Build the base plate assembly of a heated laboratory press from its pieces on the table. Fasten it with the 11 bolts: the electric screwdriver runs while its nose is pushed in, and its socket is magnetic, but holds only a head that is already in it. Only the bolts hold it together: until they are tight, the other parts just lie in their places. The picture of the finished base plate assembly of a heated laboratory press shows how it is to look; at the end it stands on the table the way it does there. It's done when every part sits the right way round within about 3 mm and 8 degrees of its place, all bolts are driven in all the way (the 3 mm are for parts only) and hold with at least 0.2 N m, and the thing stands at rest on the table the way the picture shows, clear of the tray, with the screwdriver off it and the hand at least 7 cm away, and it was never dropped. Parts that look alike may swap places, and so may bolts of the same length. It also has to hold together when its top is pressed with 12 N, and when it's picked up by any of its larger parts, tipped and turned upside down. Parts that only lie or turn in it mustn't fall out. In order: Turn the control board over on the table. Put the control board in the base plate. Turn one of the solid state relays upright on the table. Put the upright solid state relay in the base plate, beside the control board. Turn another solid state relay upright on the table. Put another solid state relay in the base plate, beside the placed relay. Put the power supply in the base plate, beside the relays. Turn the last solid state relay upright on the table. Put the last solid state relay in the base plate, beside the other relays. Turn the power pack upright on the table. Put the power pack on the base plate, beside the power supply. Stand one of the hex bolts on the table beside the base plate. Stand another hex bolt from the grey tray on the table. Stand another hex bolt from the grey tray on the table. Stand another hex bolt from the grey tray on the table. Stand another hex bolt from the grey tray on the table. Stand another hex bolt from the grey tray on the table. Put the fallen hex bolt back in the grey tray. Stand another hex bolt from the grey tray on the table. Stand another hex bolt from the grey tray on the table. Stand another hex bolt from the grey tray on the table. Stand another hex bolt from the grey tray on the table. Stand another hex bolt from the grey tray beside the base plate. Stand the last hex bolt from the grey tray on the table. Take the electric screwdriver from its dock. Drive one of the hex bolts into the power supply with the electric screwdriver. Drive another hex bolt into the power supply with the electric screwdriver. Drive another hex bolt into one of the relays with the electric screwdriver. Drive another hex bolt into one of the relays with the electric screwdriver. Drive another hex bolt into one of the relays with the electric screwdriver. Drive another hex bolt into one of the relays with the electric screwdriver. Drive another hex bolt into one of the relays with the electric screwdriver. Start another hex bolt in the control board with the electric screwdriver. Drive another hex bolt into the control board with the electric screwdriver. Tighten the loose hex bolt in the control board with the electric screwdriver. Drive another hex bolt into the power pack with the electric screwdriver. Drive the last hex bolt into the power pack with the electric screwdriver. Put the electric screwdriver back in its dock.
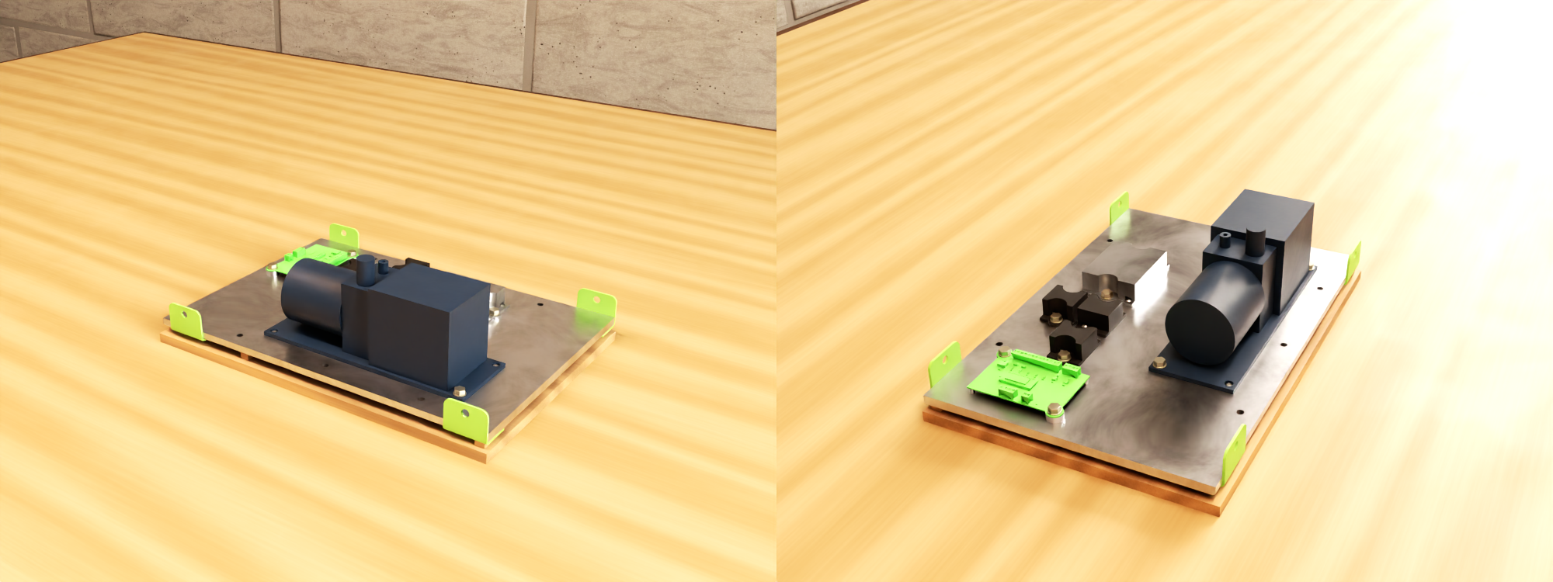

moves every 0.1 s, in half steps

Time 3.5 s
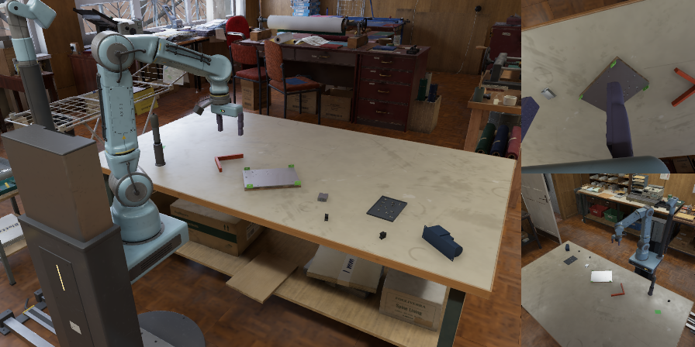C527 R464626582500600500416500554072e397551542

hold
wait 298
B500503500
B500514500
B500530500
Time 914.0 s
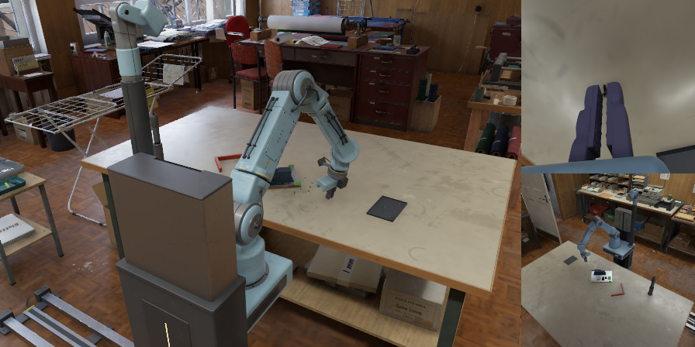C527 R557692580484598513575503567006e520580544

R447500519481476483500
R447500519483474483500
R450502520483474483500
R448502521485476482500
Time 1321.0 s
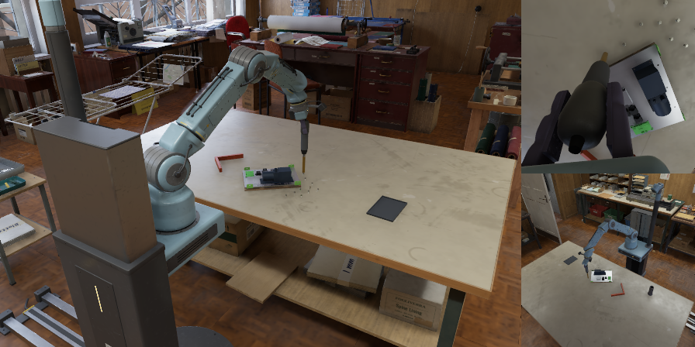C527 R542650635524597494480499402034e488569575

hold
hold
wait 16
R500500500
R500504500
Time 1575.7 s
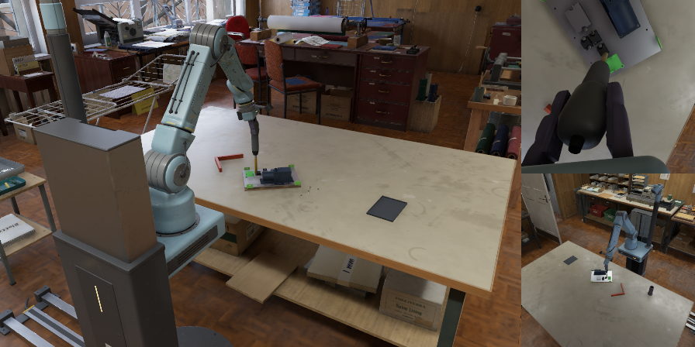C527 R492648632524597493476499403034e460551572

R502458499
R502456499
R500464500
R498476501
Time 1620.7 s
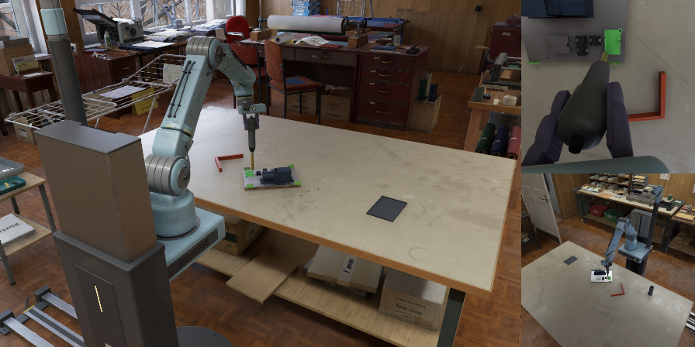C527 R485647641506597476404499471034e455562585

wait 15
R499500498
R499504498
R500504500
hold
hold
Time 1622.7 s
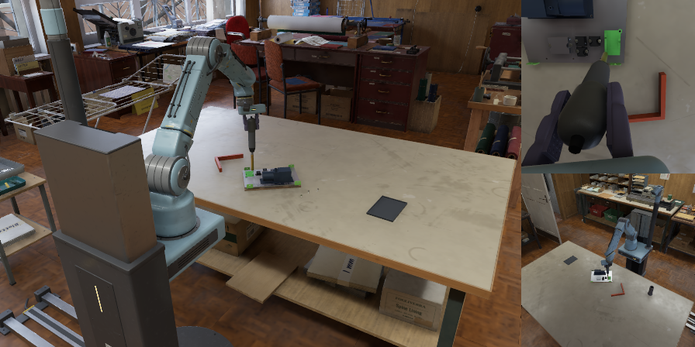C527 R485648640507597476404499471034e455562585

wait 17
R500500500
hold
R500498500
R501496502
hold
R498496501
hold
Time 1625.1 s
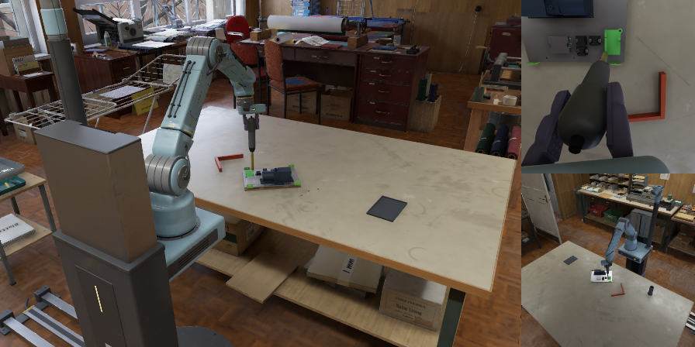C527 R485647641506597476404499471034e455562585

R500496500
hold
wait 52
R500500500
R500504500e499510498
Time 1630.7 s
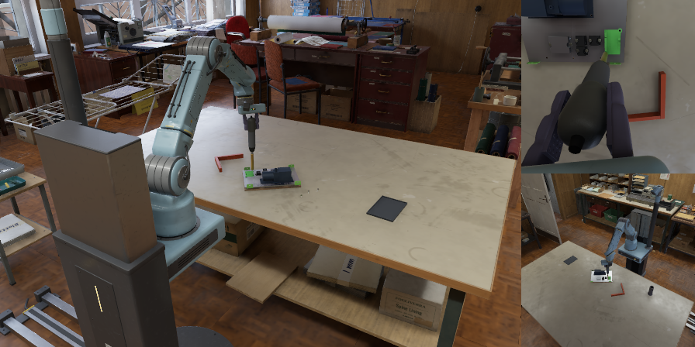C527 R485647641506597476404499471034e455562585

hold
hold
hold
hold
hold
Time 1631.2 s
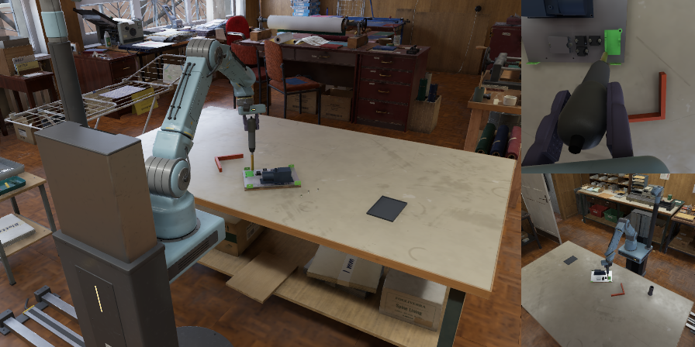C527 R485648641507597476404499471034e454563585

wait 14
R500502500
R500506500
R500510500
Re500512500
hold
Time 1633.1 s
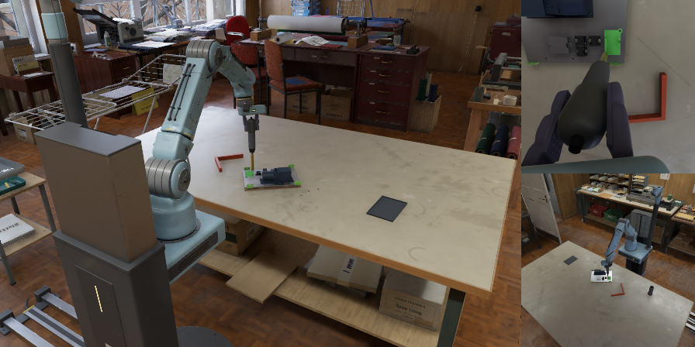C527 R485649641507597476404499471034e454564585

hold
hold
hold
hold
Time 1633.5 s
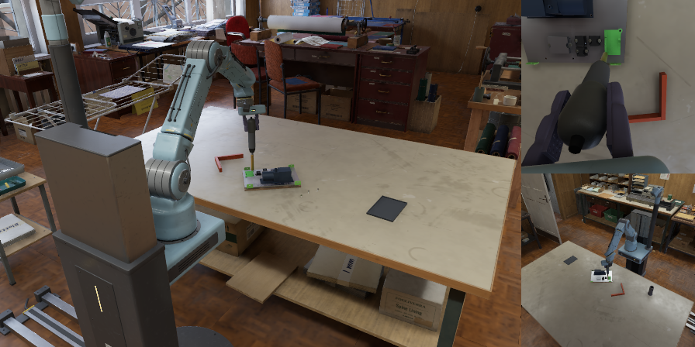C527 R485648641507597476404499471034e454564584

R500506500
hold
hold
hold
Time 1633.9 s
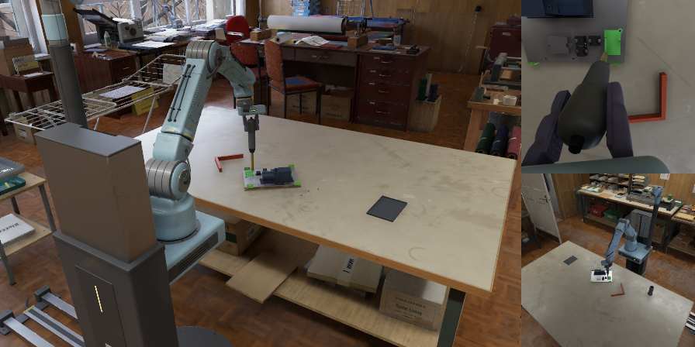C527 R485649641507597476404499471034e454564584

hold
hold
hold
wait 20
R500502500
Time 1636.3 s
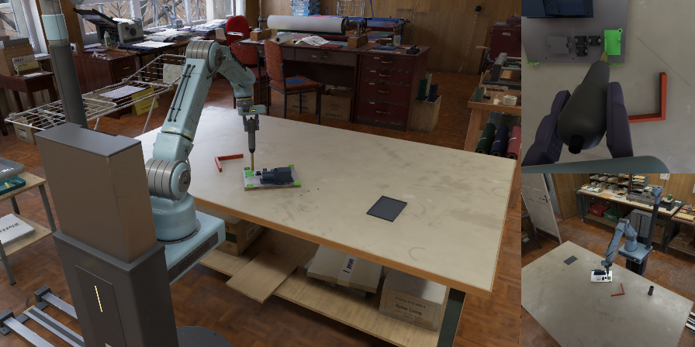C527 R485649641507597476404499471034e454564584

R500490500e501486502
R500474500e501468502
R500456500e501454502
R500448500e500450500
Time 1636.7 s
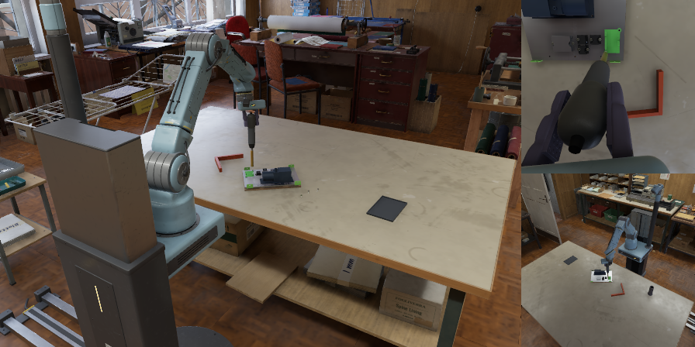C527 R485643641506597476404499471034e454559585

R500452500e500452500
R500466500e501464502
R500484500
R500494500
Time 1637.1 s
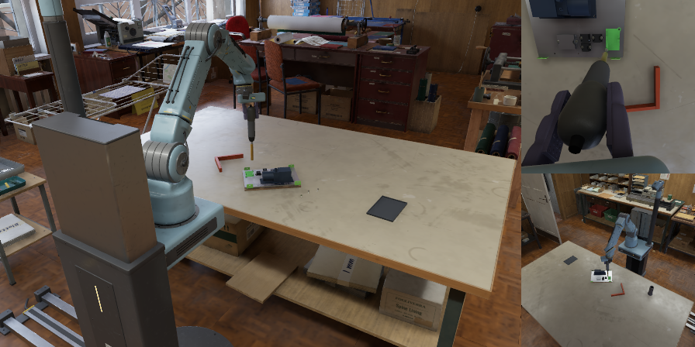C527 R485636641506597476404499471034e454551585

hold
hold
hold
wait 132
R503496497
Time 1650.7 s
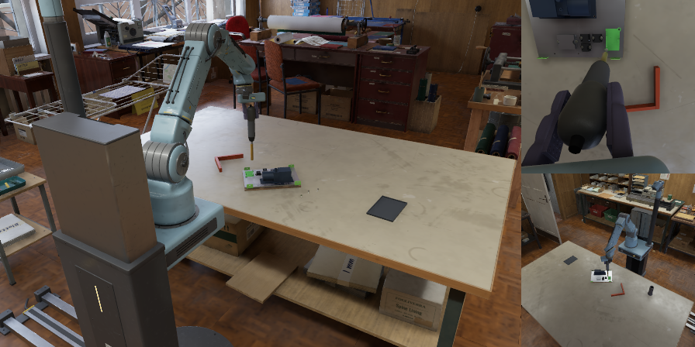C527 R485636641506597476404499471034e454551585

R509488490500496500500
R522482477500492500500
R539478461500486500500
R553478447500482500500
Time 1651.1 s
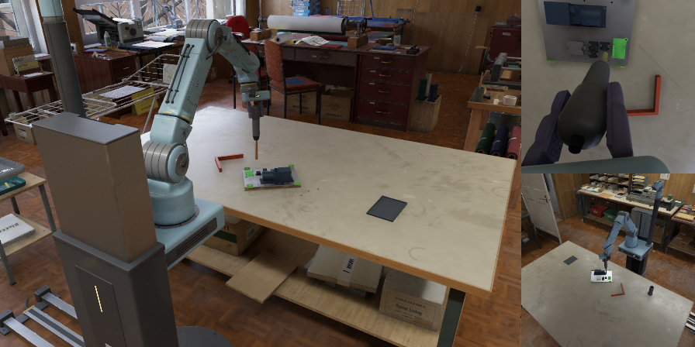C527 R491632634508597476407499463034e456548580

R561482438500478500500
R564490437500478500500
R567498433499478498500
R567502431499476498500
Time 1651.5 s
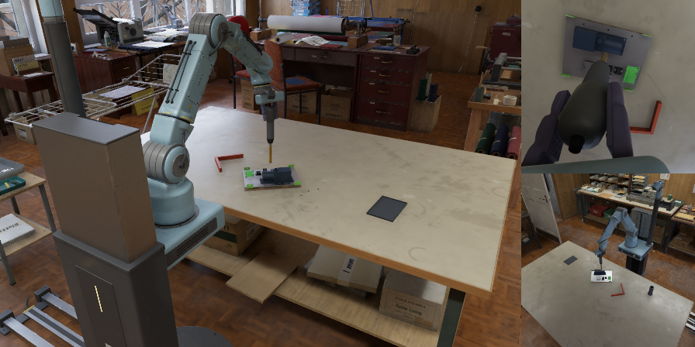C527 R506631619512597477415499448034e461543571

R565504432500476500500
R566508434502478499500
R566516436502478499500
R564522437500478500500
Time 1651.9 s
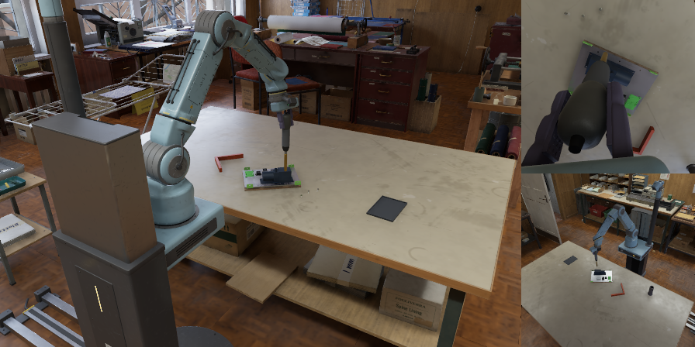C527 R520634605516597481425499434034e467541563

R562530437499478498500
R558538441499480498500
R546548452500484500500
R536552464500488500500
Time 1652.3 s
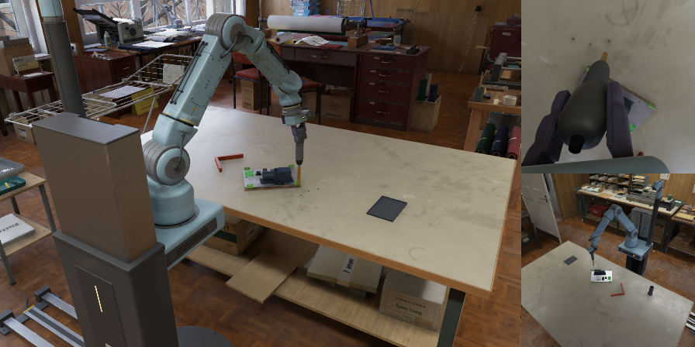C527 R532644593519597483435499424034e474543559

R522544477500492500500
R509524490
R501508497
R502500499
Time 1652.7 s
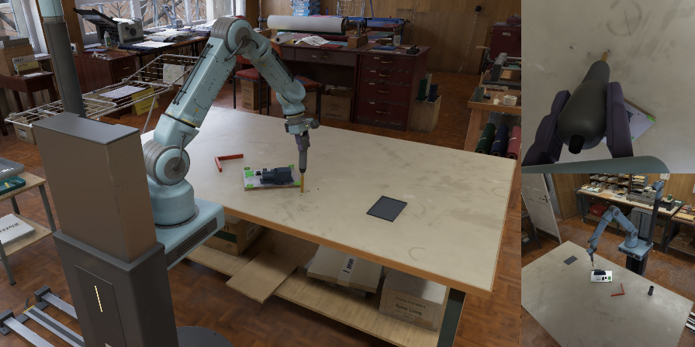C527 R534649591519597483437499423034e478545560

R500498500
hold
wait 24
R499498498
R499498496
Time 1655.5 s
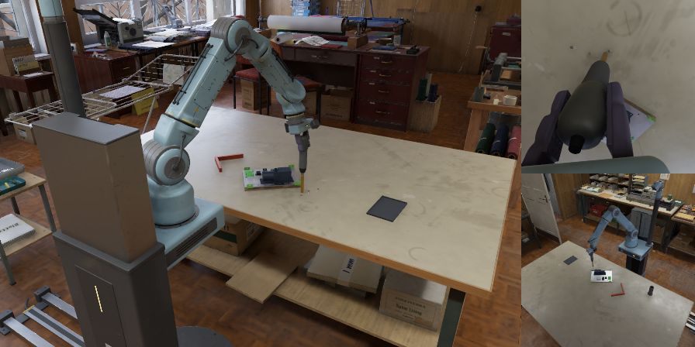C527 R534649591519597483437499423034e478545560

R497500492
R494502489
R494502489
R497500492
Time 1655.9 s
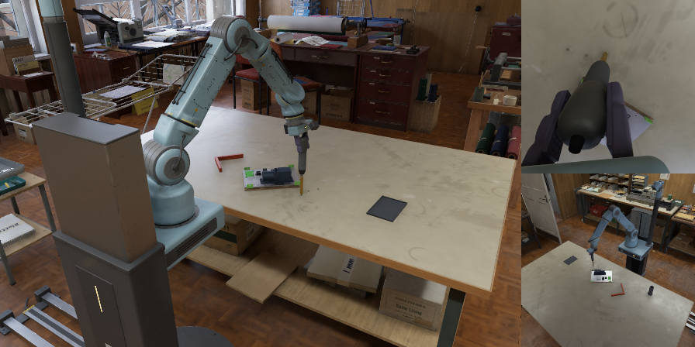C527 R533650589519597483437499423034e478545559

R499500496
R499500498
hold
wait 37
R499498503
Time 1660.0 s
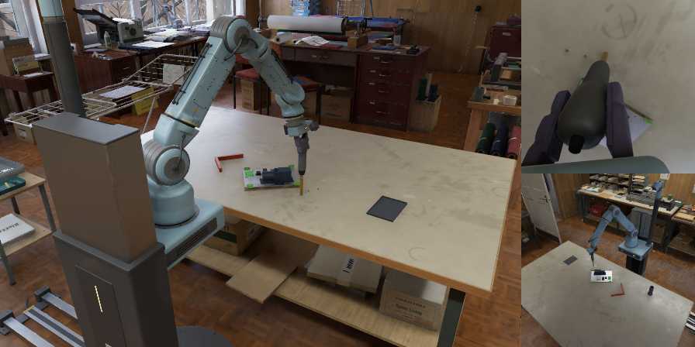C527 R533650588519597483437499423034e478545559

hold
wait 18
R501496497
hold
R500498500
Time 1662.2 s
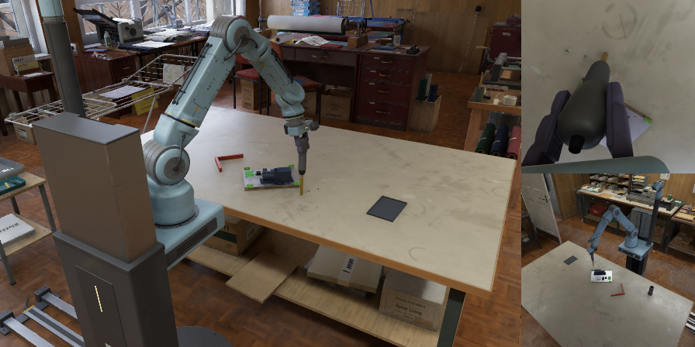C527 R533650588519597483437499423034e478545559

hold
hold
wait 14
R500500500
R500504500
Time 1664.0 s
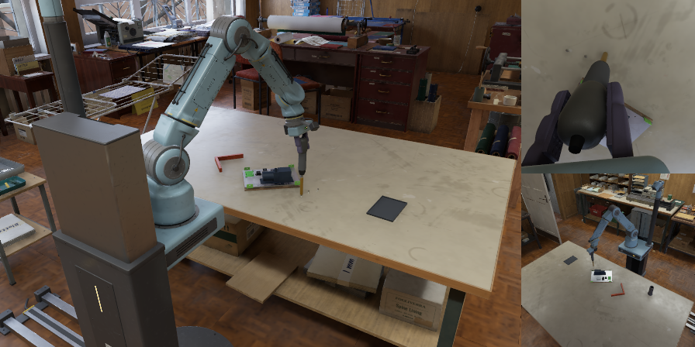C527 R533650589519597483437499423034e478545559

R500504500
hold
hold
hold
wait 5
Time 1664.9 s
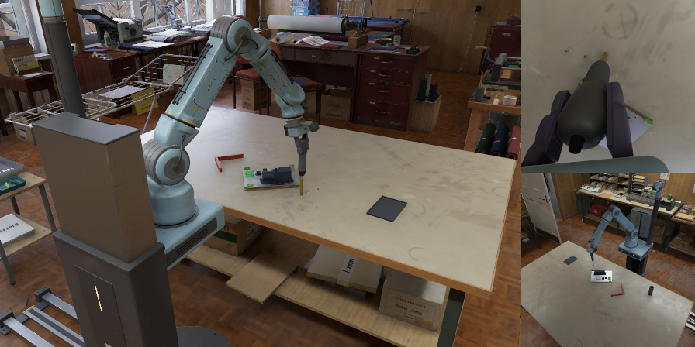C527 R533651589519597483437499423034e478545559

hold
hold
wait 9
R500500500
R500502500
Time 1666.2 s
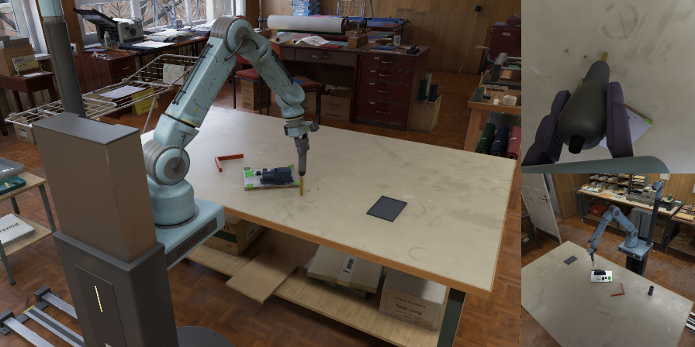C527 R533651589519597483437499423034e478545559

hold
hold
hold
hold
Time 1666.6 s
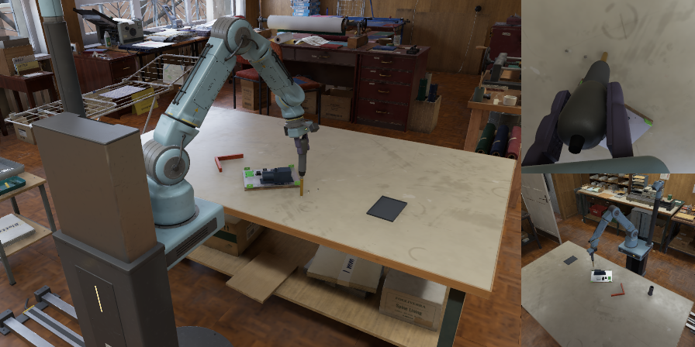C527 R533651589519597483437499423034e478545559

hold
hold
hold
hold
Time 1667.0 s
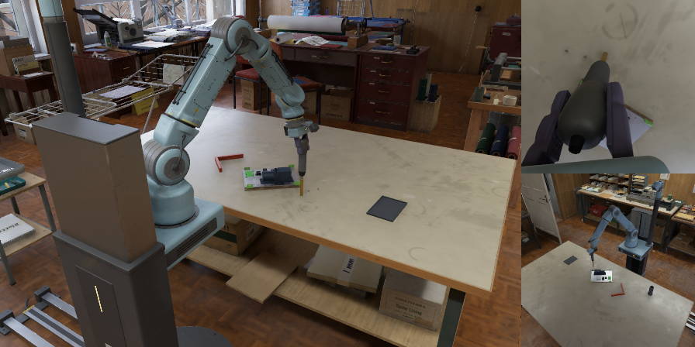C527 R533651589519597483437499423034e478545559

hold
hold
hold
hold
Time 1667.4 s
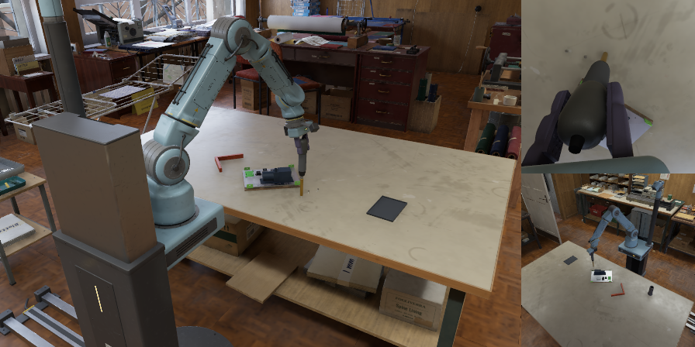C527 R533651589519597483437499423034e478545559

hold
hold
hold
hold
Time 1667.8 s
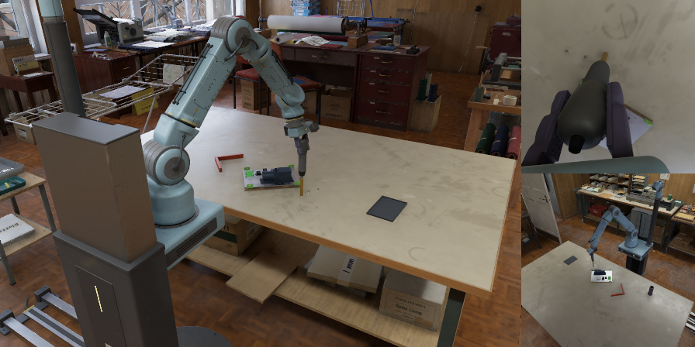C527 R533651589519597483437499423034e478545559

hold
hold
hold
hold
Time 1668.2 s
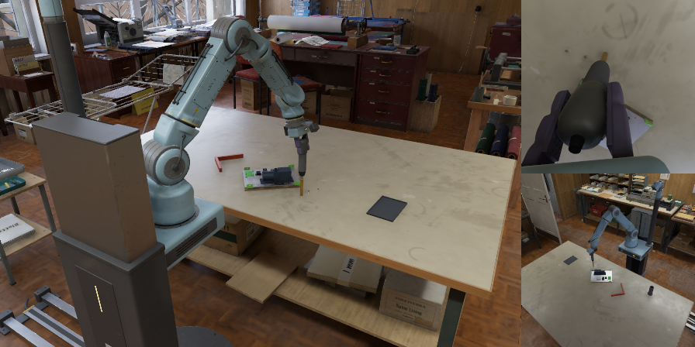C527 R533651589519597483437499423034e478545559

hold
hold
hold
hold
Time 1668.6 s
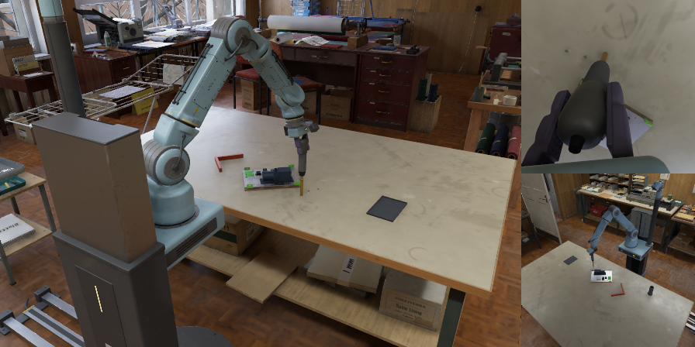C527 R533651589519597483437499423034e478545559

hold
hold
hold
hold
hold
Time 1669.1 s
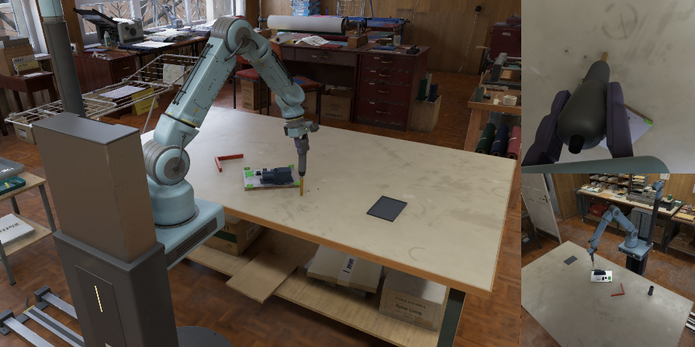C527 R533651589519597483437499423034e478545559

R498496501
R498492501
R496478501
R494464502500502500500
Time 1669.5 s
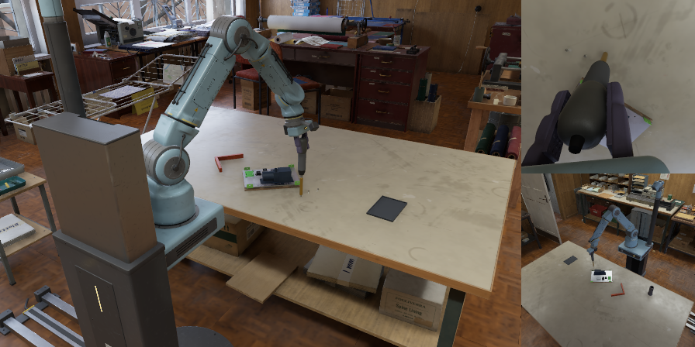C527 R533649589519597483437499423034e477544558

R483452511500506500500
R468444522500510500500
R455446533500514500500
R445452541502516499500
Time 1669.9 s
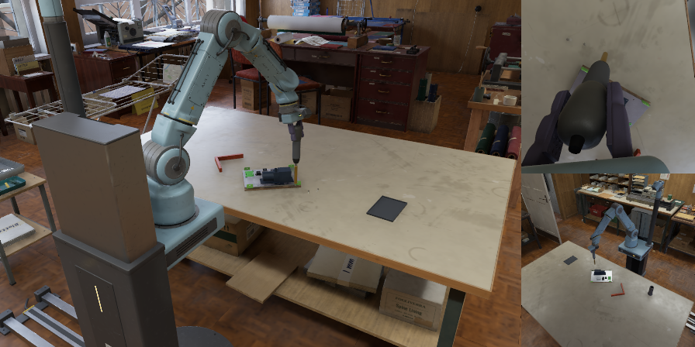C527 R526638593518597482431499427034e470540557

R438464548500520500500
R435474549500520500500
R433484550500520500500
R431488550500522500500
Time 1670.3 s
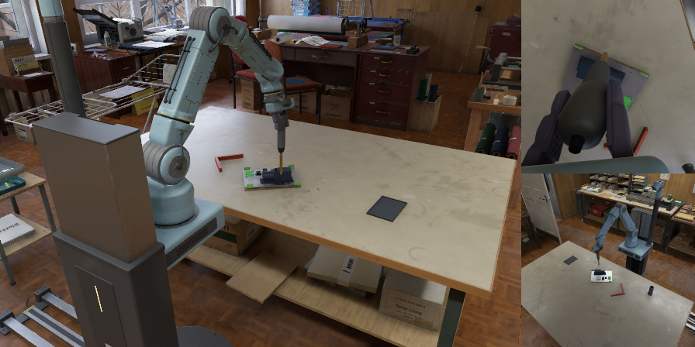C527 R512633604515597479421499438034e463538560

R428494553500522500500
R428500553500522500500
R429504551500522500500
R433510550500522500500
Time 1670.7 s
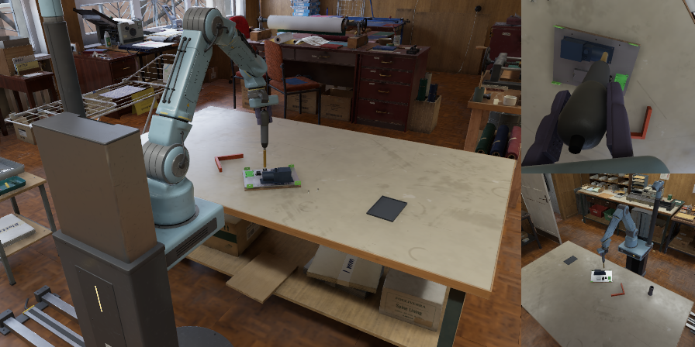C527 R496632615511597477412499453034e457539567

R435520549500520500500
R437528548502520499500
R442538540502518499500
R455542529500514500500
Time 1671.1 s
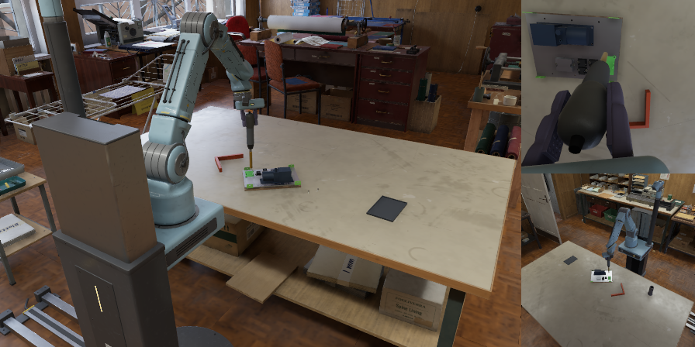C527 R482639625508597476406499467034e453543575

R471538519500508500500
R485528512500504500500
R493514505
R499504503
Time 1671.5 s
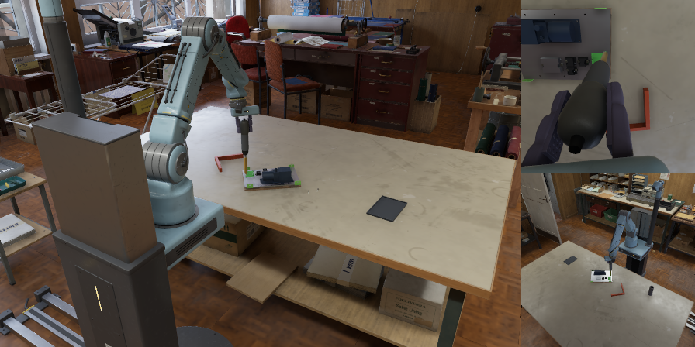C527 R478646628506597475404499471034e453547580

hold
hold
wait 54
R500500500
R503502501
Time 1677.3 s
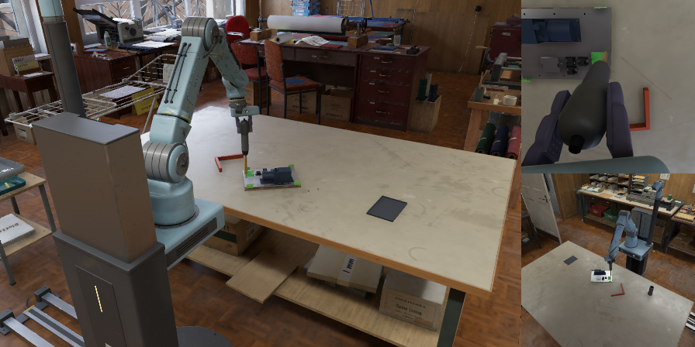C527 R478646628506597475404499471034e453547580

hold
hold
hold
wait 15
R500500500
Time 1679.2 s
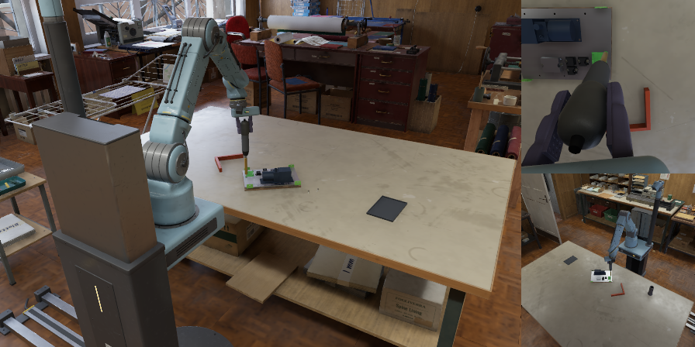C527 R479646628506597475404499471034e453547580

R500502500
R500504500
hold
hold
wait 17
